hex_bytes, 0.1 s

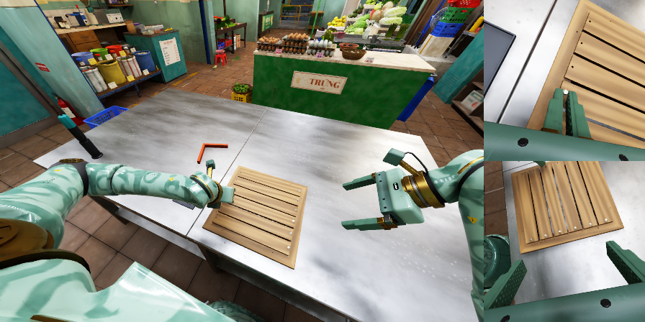R 272 369 208, -54 81 24, 42 1 91, 110. L -60 511 323, 22 86 46, 97 -12 -23, 6. Base. Head 23 46. Camera 562, 0 72 70, 100 0 0

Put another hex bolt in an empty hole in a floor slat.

80080080080080080000C7EC7F77FF8197F980EFF9800800800800800
